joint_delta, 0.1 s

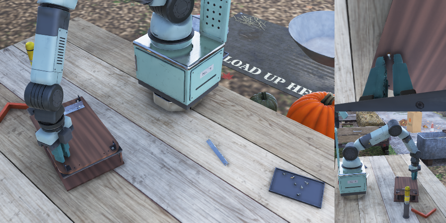R joints 11 56 21 93 -30 36 -80, 524 2 92, 0 0 -100, -96 -27 0, 14. Camera 835 708 871, -56 -51 -66, -67 75 -1

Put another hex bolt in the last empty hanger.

R502501502498502503497500
